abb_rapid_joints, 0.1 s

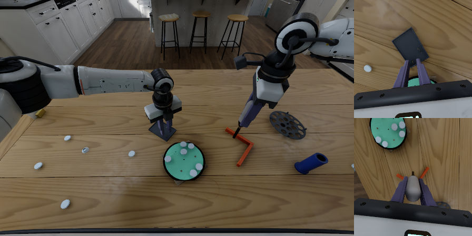R joints 110 50 -108 107 -78 84 -16, 442 -234 187, 0 0 -100, 94 -33 0, 33. L joints 88 15 -106 80 -89 74 96, 491 50 45, 0 1 -100, 51 -86 -1, 22. Torso joints 339. Base. Head 0 50. Camera 147 0 543, 64 0 -77, 0 -100 0
T_ROB_R: MoveAbsJ [110.3,49.8,-107.9,107.1,-78.2,84.2,-15.7], vmax, fine, tool0;
T_ROB_R: g_MoveTo 33.3;
T_ROB_L: MoveAbsJ [88.2,14.7,-105.9,80.2,-89.3,74.1,96.4], vmax, fine, tool0;
T_ROB_L: g_MoveTo 22.0;
Set_torso [338.6];
Set_base [0.0,0.0,0.0];
Set_head [0.0,50.0];

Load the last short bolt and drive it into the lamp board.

T_ROB_R: MoveAbsJ [110.4,49.9,-107.8,107.2,-78.2,84.3,-15.7], vmax, fine, tool0;
T_ROB_R: g_MoveTo 0.0;
T_ROB_L: MoveAbsJ [87.5,14.7,-106.2,79.9,-89.9,73.3,96.2], vmax, fine, tool0;
T_ROB_L: g_MoveTo 27.0;
Set_base [0.1,0.0,0.0];
